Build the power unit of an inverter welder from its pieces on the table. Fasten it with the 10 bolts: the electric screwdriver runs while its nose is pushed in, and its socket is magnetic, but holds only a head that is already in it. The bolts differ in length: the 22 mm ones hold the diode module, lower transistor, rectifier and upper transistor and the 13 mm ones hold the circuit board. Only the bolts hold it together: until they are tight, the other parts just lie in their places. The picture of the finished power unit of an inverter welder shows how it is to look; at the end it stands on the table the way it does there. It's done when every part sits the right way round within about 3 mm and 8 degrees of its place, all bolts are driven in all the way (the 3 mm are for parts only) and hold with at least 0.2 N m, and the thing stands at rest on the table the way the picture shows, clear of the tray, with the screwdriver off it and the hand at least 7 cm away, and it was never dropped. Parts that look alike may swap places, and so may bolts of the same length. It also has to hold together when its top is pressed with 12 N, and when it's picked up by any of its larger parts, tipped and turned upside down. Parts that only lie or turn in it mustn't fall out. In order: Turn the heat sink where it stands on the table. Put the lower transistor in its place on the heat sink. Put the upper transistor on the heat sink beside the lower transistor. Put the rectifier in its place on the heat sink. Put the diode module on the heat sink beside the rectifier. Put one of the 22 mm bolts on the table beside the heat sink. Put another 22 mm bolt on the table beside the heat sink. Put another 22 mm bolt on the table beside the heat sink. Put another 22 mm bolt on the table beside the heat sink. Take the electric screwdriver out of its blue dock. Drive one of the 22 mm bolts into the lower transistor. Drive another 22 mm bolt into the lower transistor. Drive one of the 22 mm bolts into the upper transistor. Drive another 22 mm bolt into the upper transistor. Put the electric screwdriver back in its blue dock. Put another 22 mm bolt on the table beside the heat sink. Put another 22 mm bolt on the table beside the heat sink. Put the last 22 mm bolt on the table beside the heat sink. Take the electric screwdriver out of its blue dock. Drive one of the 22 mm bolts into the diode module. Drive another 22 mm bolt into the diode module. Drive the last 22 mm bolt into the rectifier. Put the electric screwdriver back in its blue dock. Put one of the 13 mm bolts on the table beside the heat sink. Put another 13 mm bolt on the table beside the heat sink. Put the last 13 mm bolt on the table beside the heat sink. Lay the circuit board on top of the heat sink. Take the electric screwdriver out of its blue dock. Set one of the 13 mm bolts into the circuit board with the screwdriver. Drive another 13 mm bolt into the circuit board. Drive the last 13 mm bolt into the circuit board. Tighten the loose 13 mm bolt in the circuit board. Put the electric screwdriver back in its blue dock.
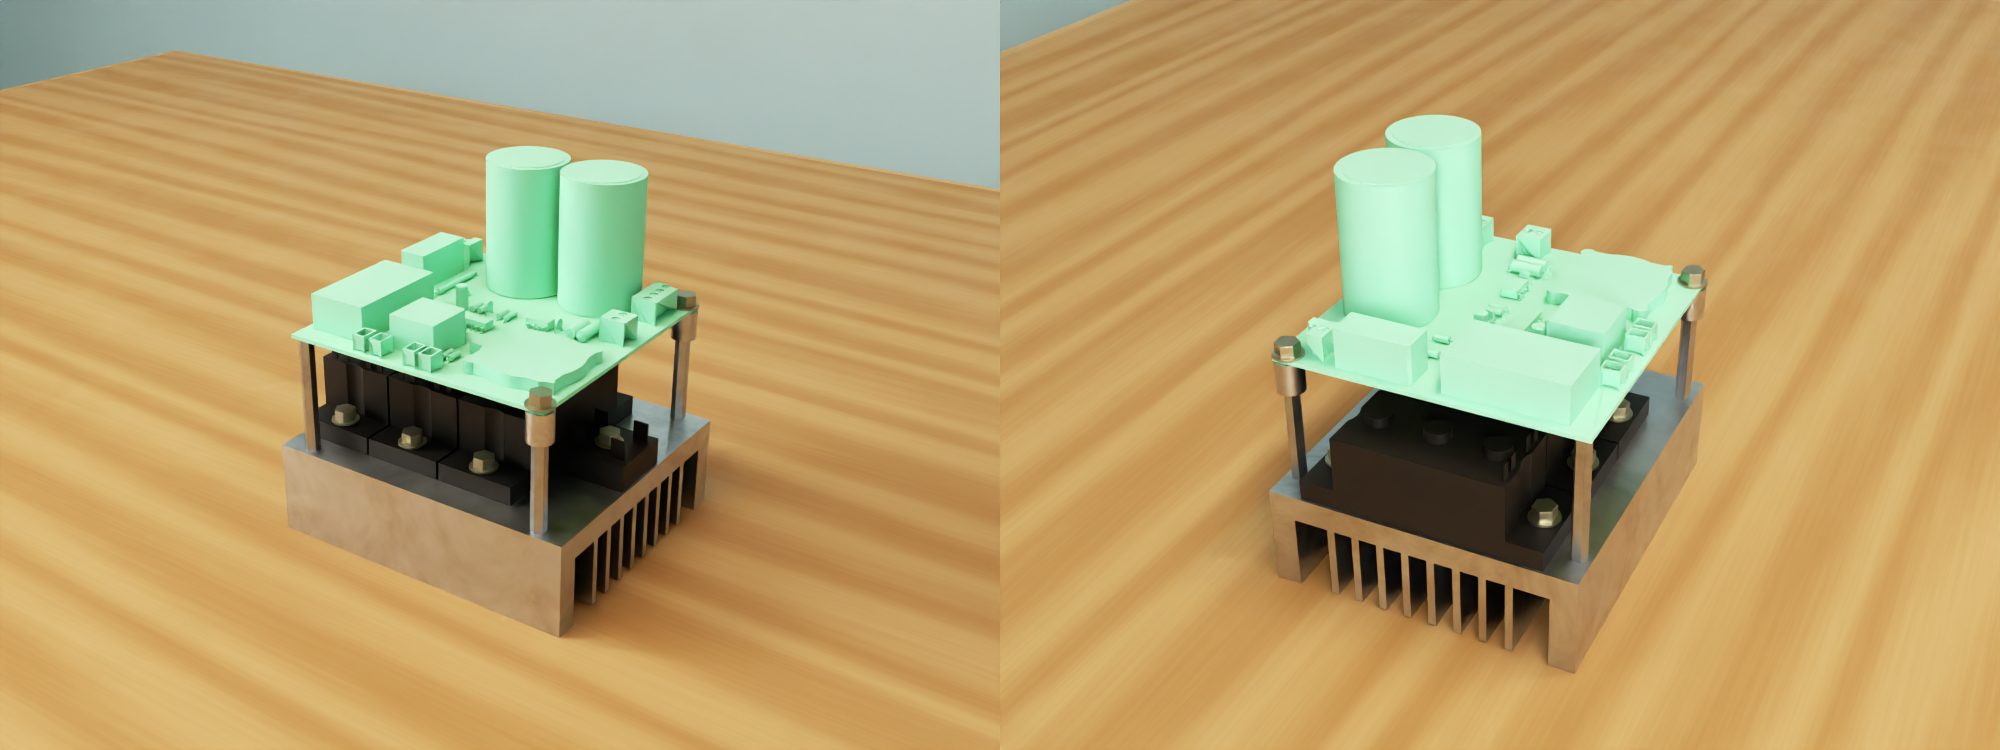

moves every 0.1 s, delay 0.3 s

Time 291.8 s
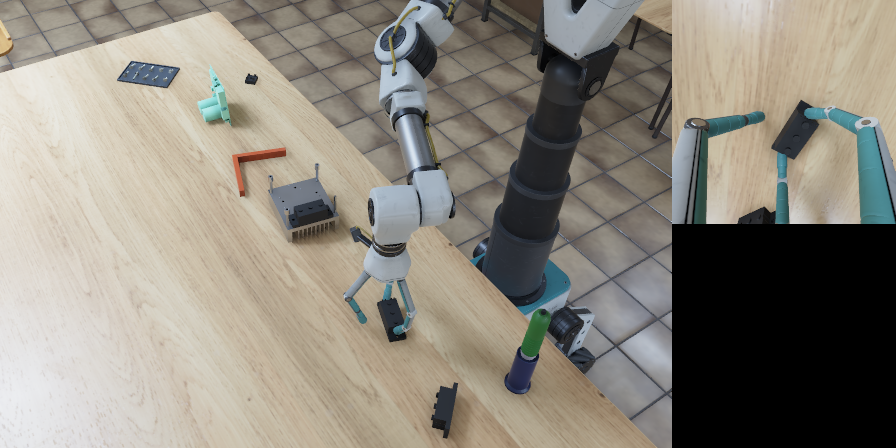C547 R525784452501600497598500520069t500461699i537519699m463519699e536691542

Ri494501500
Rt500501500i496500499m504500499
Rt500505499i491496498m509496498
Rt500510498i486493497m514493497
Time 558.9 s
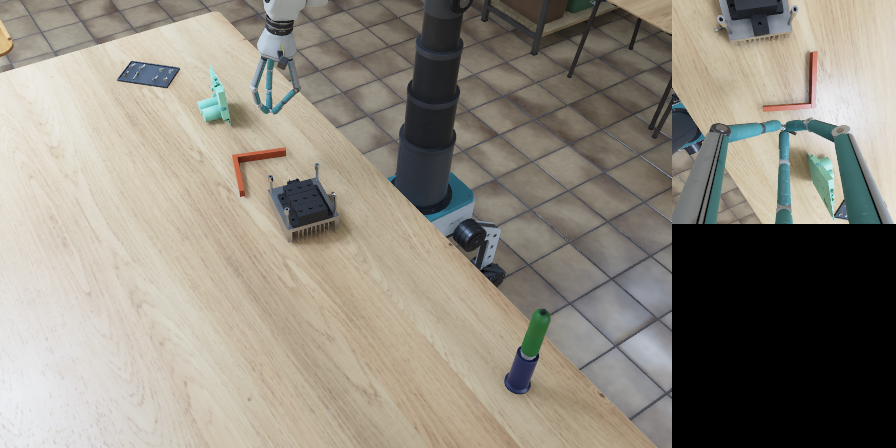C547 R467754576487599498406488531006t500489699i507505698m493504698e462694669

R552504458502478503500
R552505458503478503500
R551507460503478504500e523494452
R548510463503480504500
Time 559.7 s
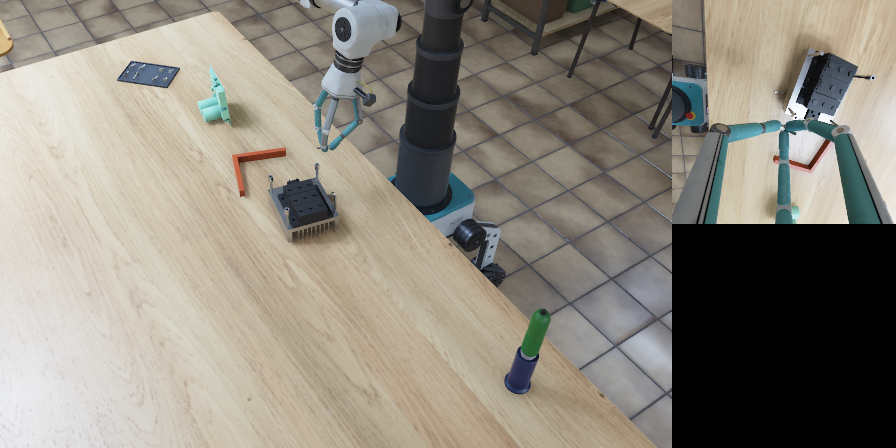C547 R500759548479598496404479480006t500489699i507505698m493504698e474692636

R508530494e511506495
R503524497
R501516499500499500500
hold
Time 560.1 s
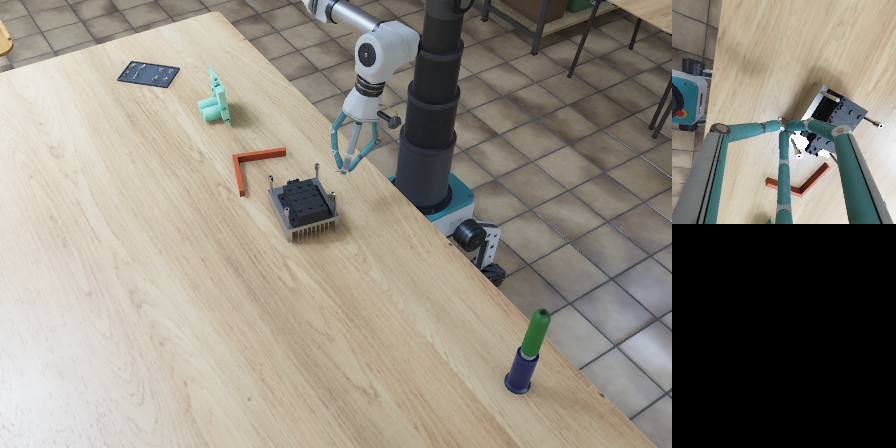C547 R508768541478597496408478467006t500489699i507504698m493504698e482694628

hold
hold
hold
hold
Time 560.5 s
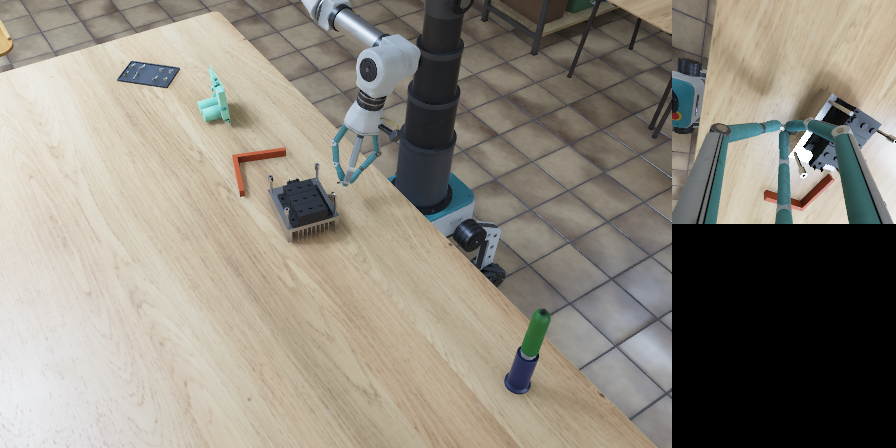C547 R509775540478597495409477466006t500489699i507505698m493504698e484695628

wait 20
Ri497497499
hold
hold
Ri497498499
hold
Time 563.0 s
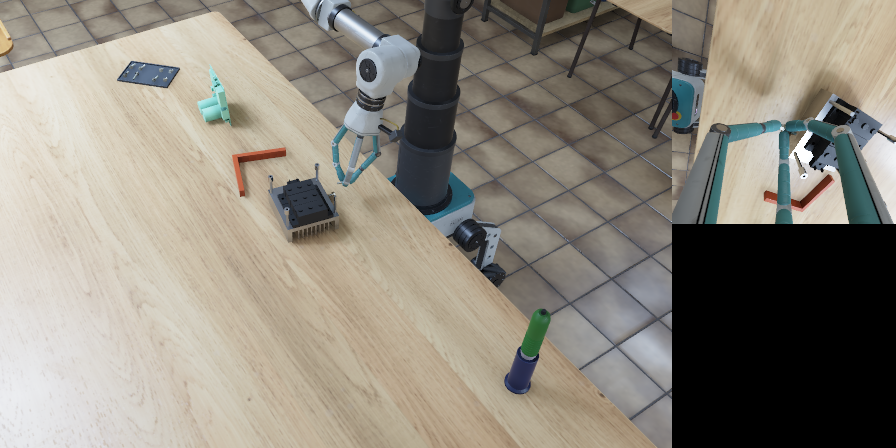C547 R509775540478597495409478466006t500489699i507504698m493504698e484695628

hold
hold
Rm502498499
hold
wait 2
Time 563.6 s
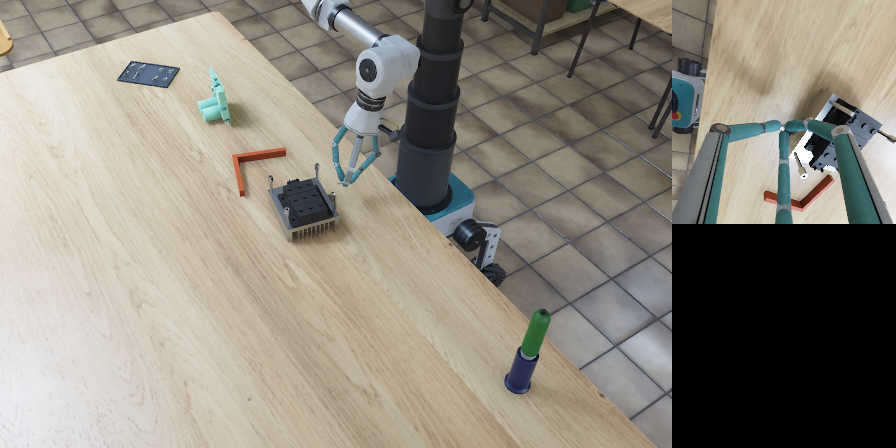C547 R509775540478597495409478466006t500489699i507504699m493504698e484695628

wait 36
Rm502499500
R500501500
R498505499i497497498m503499499
R495511498
R492517496
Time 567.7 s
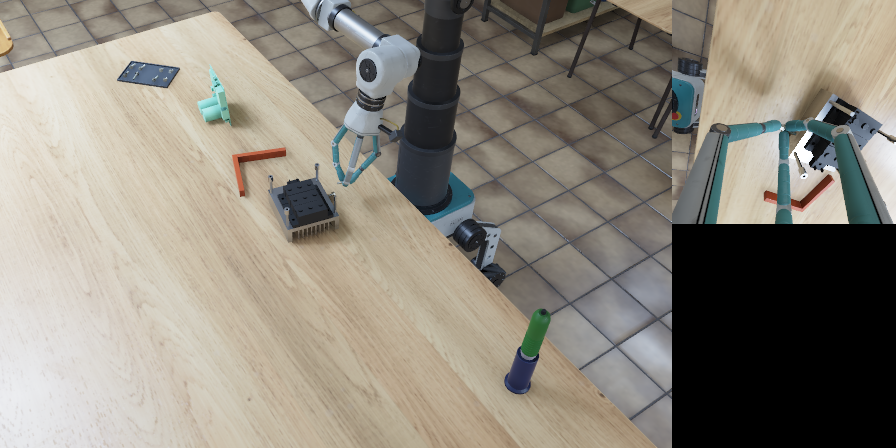C547 R509775540478597495409478466006t500489699i507504699m493504699e484695628

R491521495i497498499
R491522496m502498499
R493519497
R496516498
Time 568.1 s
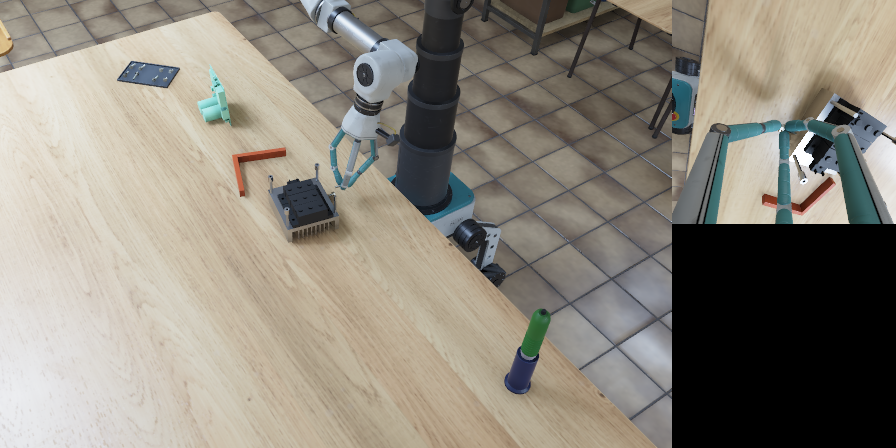C547 R507778540478597495409478466006t500489699i507504698m493504699e484696628

R498512499
R500508499
hold
hold
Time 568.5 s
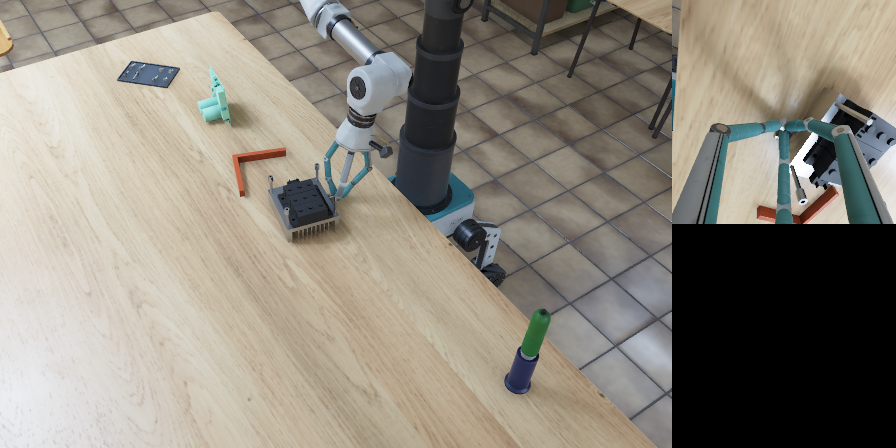C547 R504785539478597495409478466006t500489699i507504698m493504699e486697628

R501500500
hold
hold
hold
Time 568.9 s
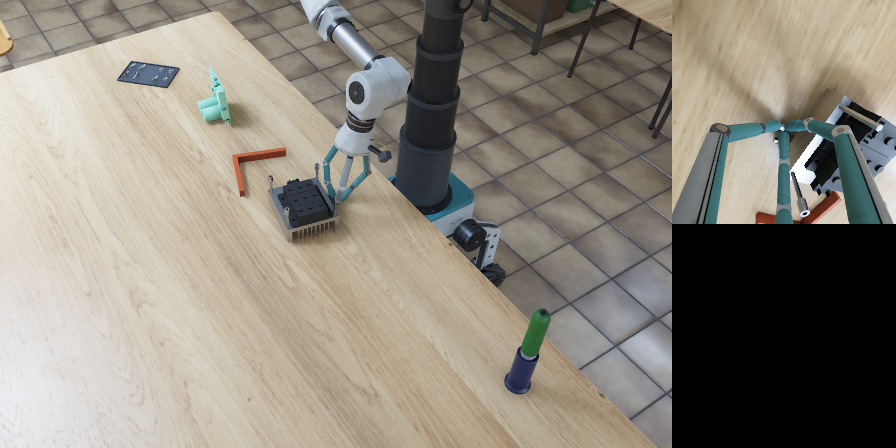C547 R504787538478597495409478466006t500489699i507504698m493504699e487698628

hold
Rt500501499i499499499m501499499
Rt500499500i500499500m501500500
Ri501500500m499500500
Rt500498500i502501500m498501500
Rt500497500m497501500
Rt500496500i503502500m497502500
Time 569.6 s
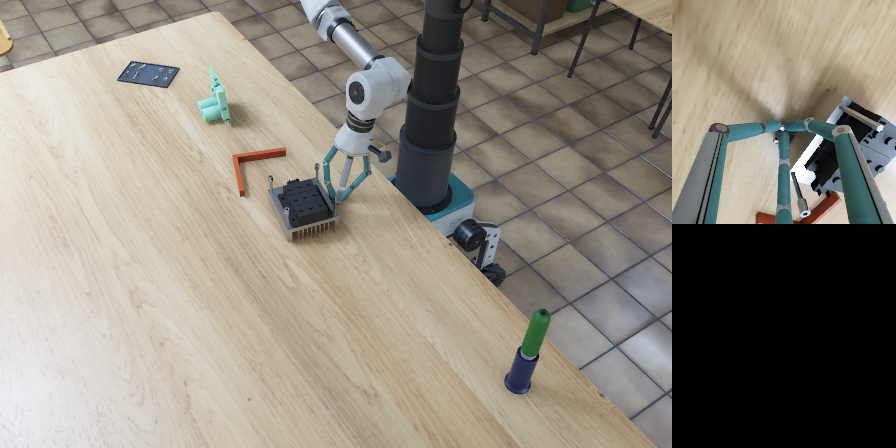C547 R504788539478597495409478466007t500489698i508505698m493504699e487698628

Rt500493501i505503500m494503500
Rt500492502i505503501m495503501
Rt500492502i504502501m496502501
Rt500493502
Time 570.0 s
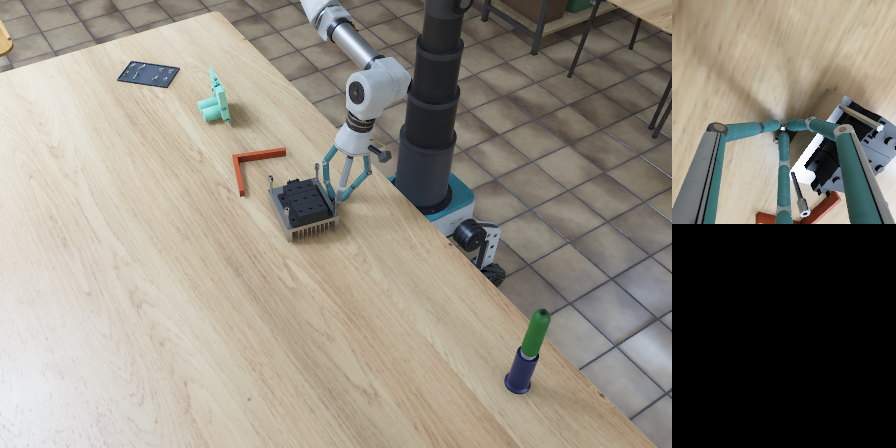C547 R504787539478597495409478466012t500487698i510506698m490506699e487698628

Rt500493502
Rt500493502
Rt500492502
hold
Rt500492502
hold
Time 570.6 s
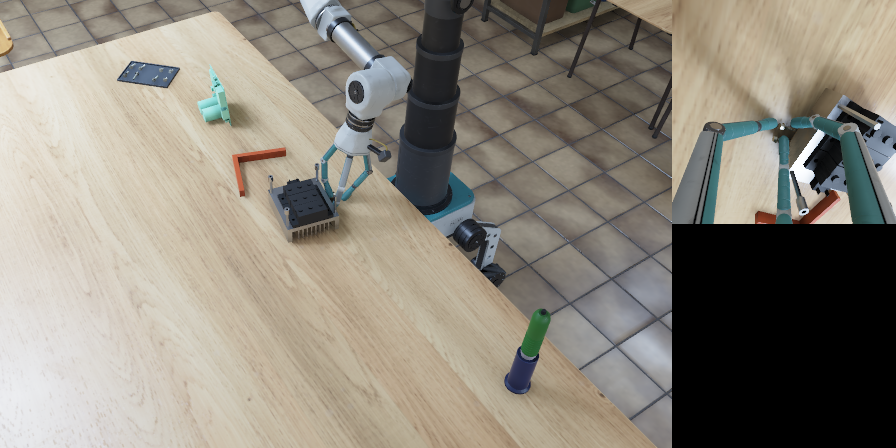C547 R504787538478597495409477466023t500482699i515509699m485509700e487698628

hold
Rt500492502
hold
hold
hold
hold
hold
hold
hold
Rt500492503
hold
hold
Rt500492502
hold
hold
hold
hold
hold
Rt500492501
hold
hold
hold
hold
Rt500493502
hold
hold
hold
hold
hold
hold
Rt500494502
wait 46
R502501501
R502499501
R503493501e496496498
R503486501t500495501
R504474501t500499500
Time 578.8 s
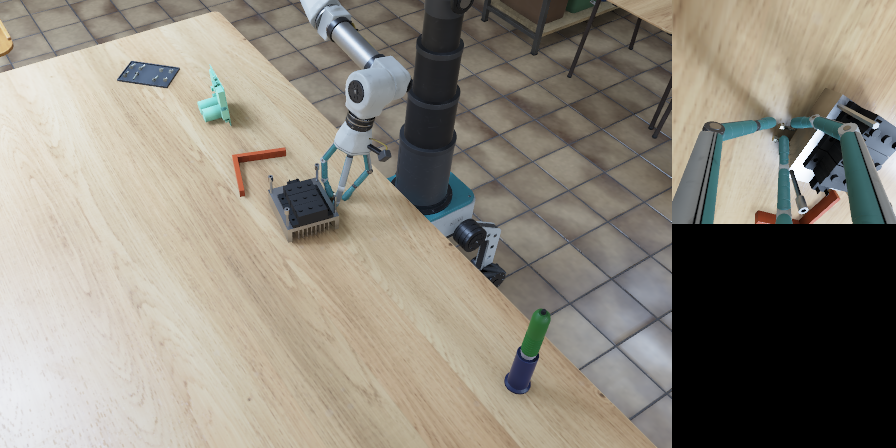C547 R504787538478597495409478466024t500480700i515509699m485509700e487698628

R504463501t500506499
R502454502500501500500t500506499e487486499
R498449504500502500500t500505499
R492451510500505499500
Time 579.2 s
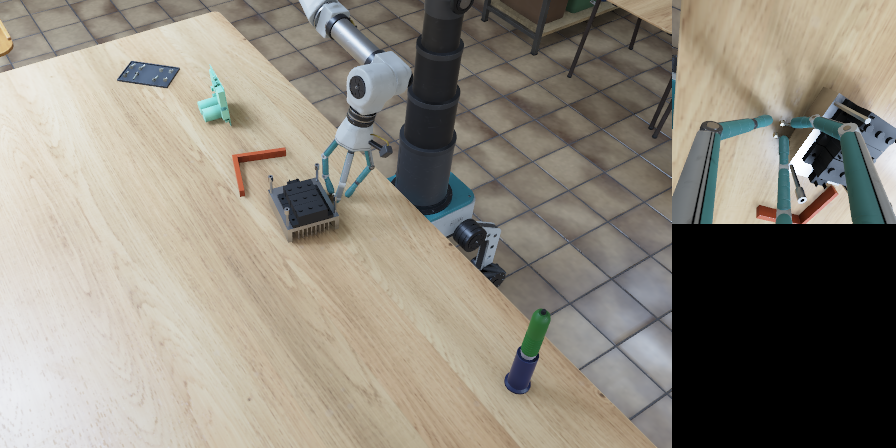C547 R504783539478597495409478466028t500475701i515509699m485509700e485696628

R484456516499509499500
R475466525499514498500e476495523
R467476532498518497500
R460485538497521497500
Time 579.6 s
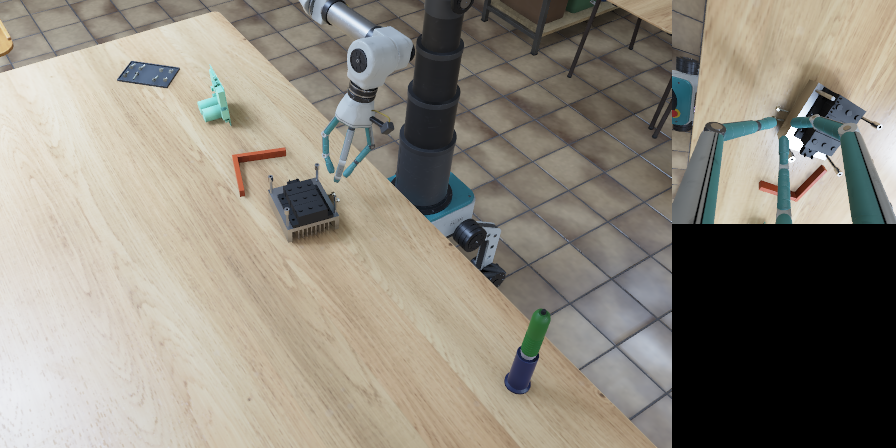C547 R504767540478597495408478468023t500481700i515509699m485509700e480692629

R457490543497523496500t500501500e475506548
R455493545497524496500
R454494545497524496500
R454494544498524496500e482502551
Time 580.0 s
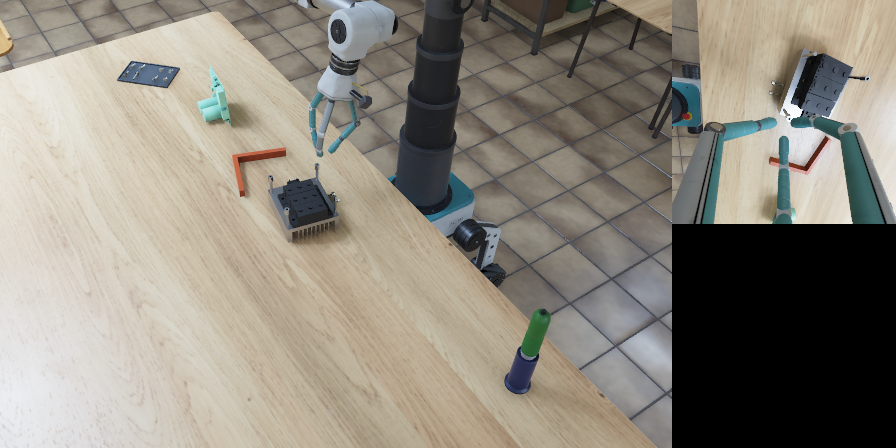C547 R494758550481598496403480486023t500481700i515509699m485509700e472692639

R454494544498525496500
R453493544498525497500
R454493545498525497500t500501500i499500500m501500500e488498550
R454493546498524497500
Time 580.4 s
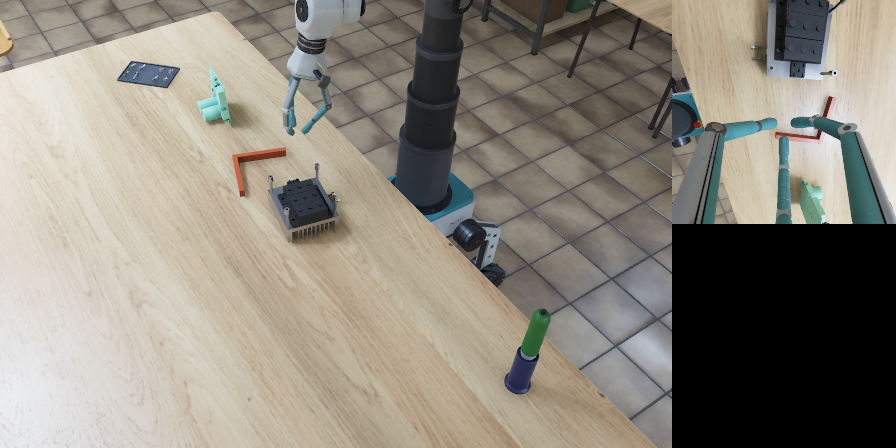C547 R479756565485599497402485514023t500482700i515509699m485509700e465694657

R454493546498525497500t500501500
R454494545498525497500i499499500
R454494545499525497500e494491544
R454495545499524497500
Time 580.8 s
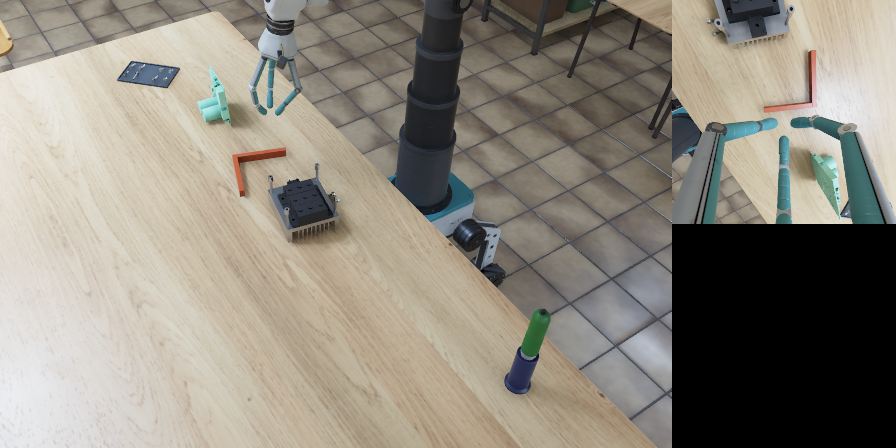C547 R463754580488599498410490542021t500483700i515509699m485509700e461694674

R453495544499524497500t500501500m501499500
R453497544499525497500
R453498545499525497500t500501500i499500500m501499500e499488537
R454499546499525497500
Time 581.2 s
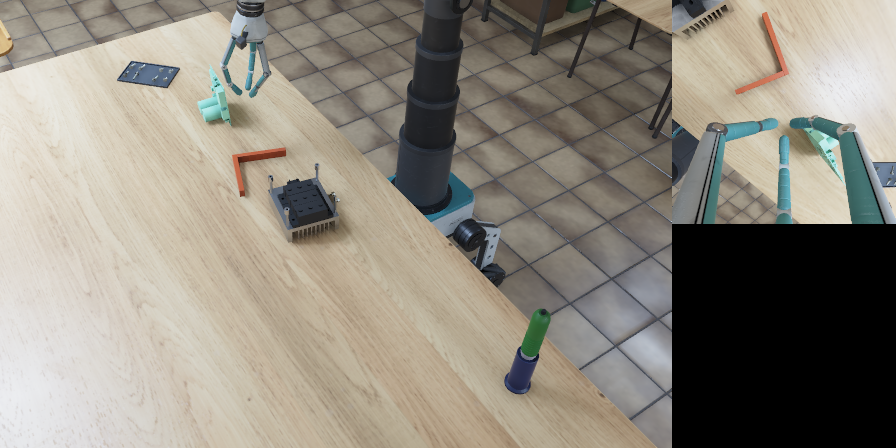C547 R447753595492600499425495566020t500484700i514508699m486509700e459692689

R454498546499525497500
R453498546499525497500
R453499546500525497500t500501500i499499500m501500500
R453501545500525498500e500488522
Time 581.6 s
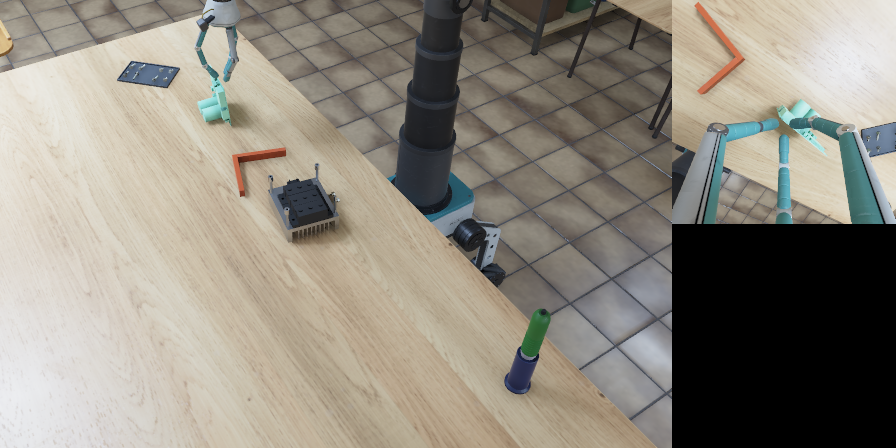C547 R431752610495600499447498585018t500485700i513508699m487508699e459688701

R454503544500524498500
R456508543500524498500
R457513543500523498500
R459522540500522498500
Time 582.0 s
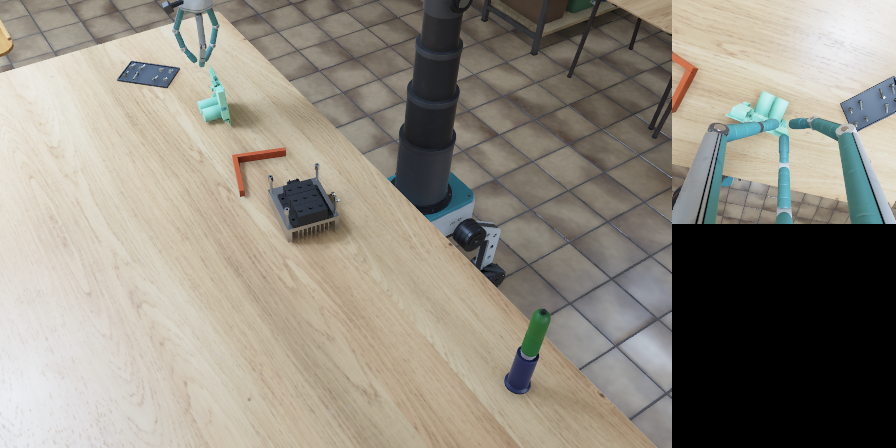C547 R415752626499600499474501597016t500486700i512507699m487508699e460685710

R461529538501521498500
R465536534501519499500
R469538531501517499500
R474536527501515500500e500505489
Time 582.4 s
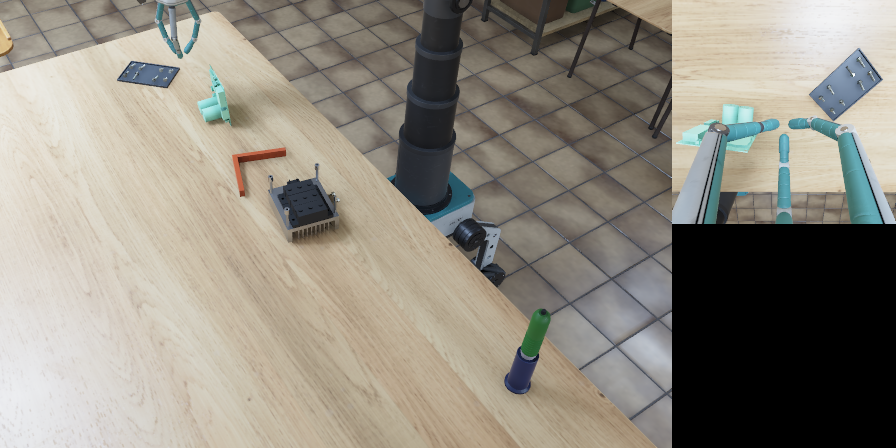C547 R400757640502600499501501600016t500486700i512507699m488508699e460683713

R479532522501512500500
R486523516501509501500
R491515510
R496507506500503501500
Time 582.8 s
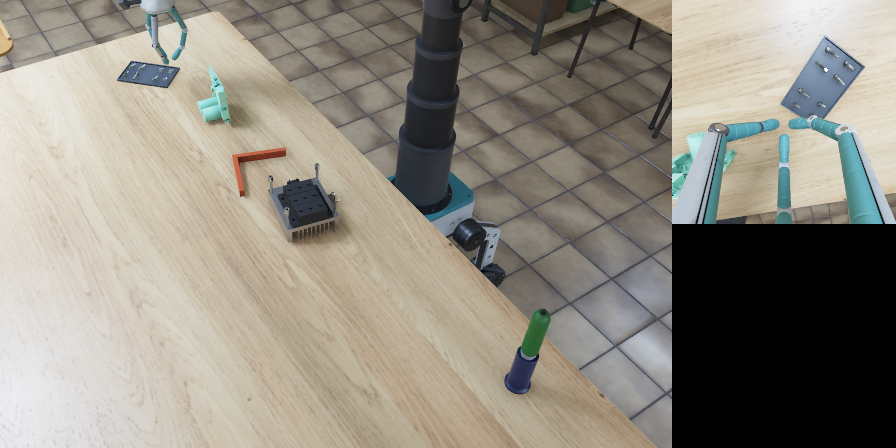C547 R389769652504600499522500598016t500486700i512507699m488507699e460685710

R499503502
hold
hold
hold
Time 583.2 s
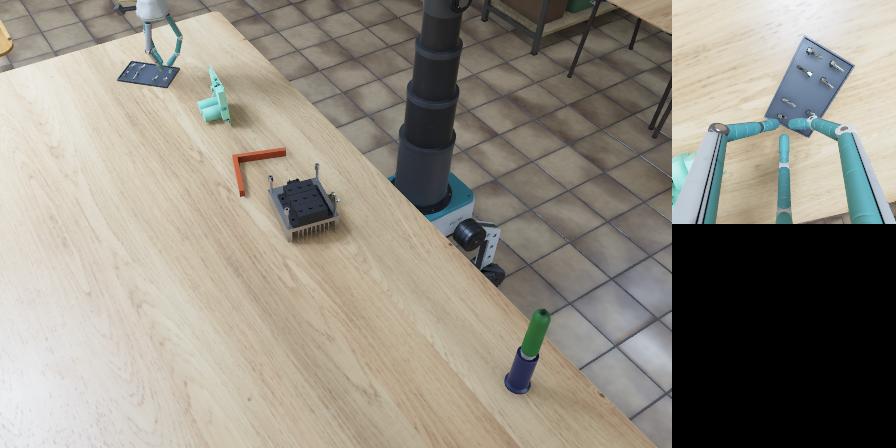C547 R385776656504600499530499596016t500486700i512507699m488508699e460686708

R502498500
hold
hold
hold
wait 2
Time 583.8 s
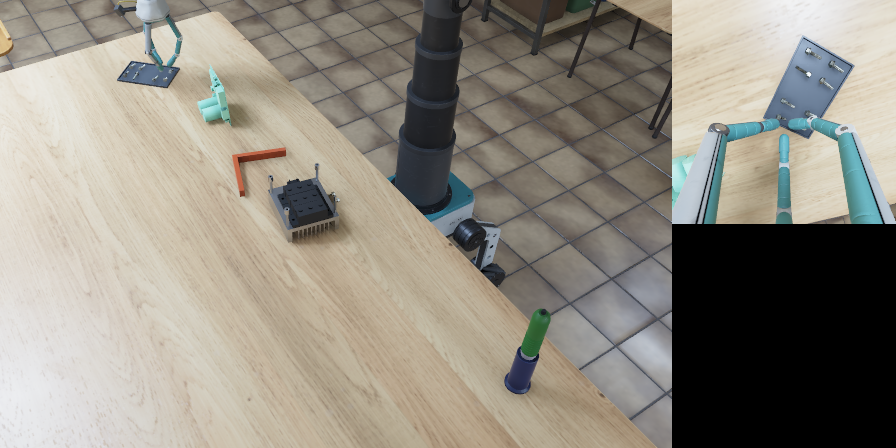C547 R384777656504600499530500595016t500486700i512507699m488508699e460686708

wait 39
R499500499
R495503498
R490508496500501500500
R484513495
R483515495
R487516496500501501500
R492513497
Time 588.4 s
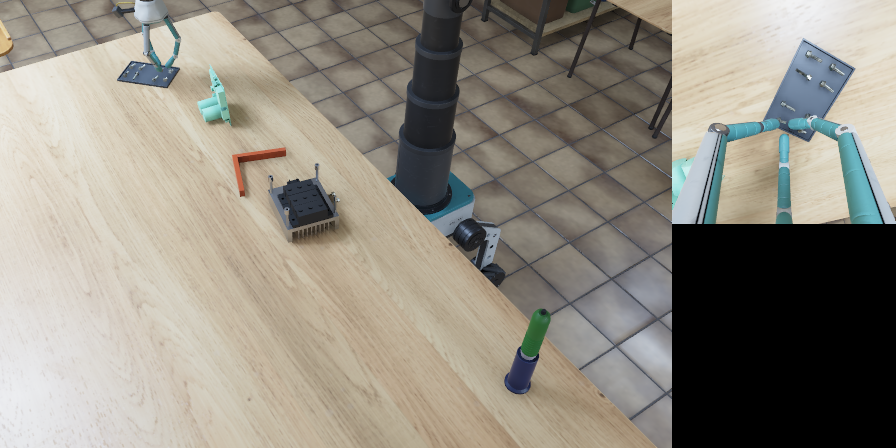C547 R383778656504600499530500595016t500486700i512507699m488508699e459686705

R498510499
R500506499
R501503500
hold
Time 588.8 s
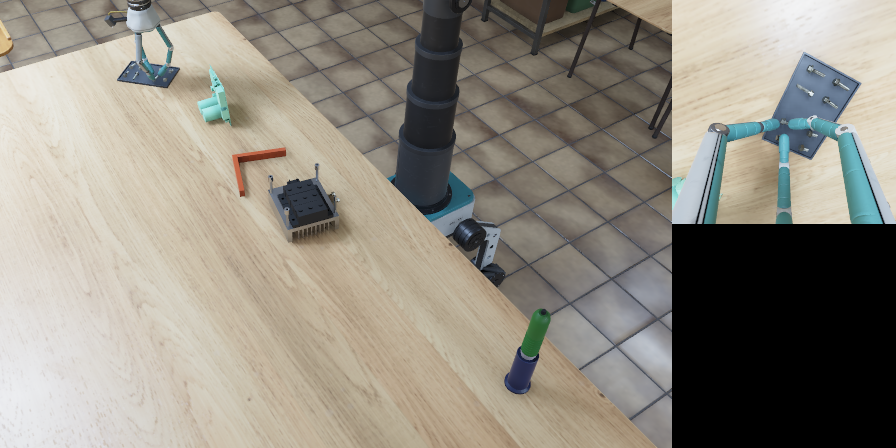C547 R377784654504600499531500595016t500486700i512507699m488508699e458687696

hold
hold
Rt500501500
Rt500505498i495497498m506496498
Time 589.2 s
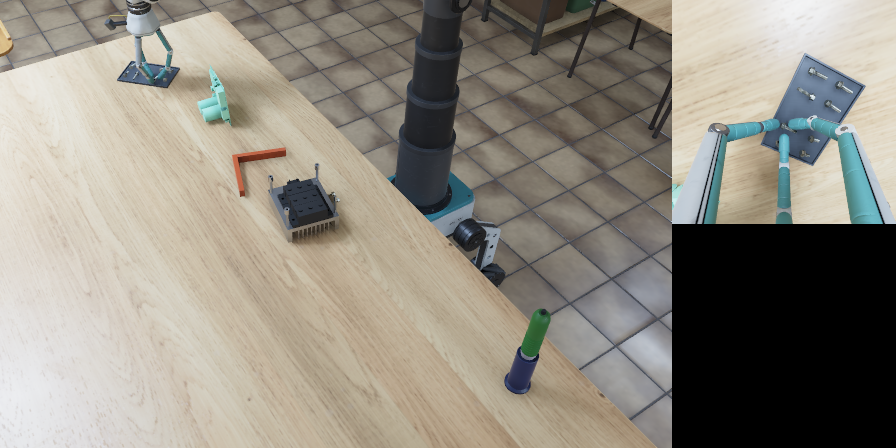C547 R377786654503600499531500595016t500486700i512507699m488508699e458688694

Rt500505498i494497498
Rt500504499m505497498
Rt500502500i498499500
Ri498499500m502499500
Rt500502500i498498500
hold
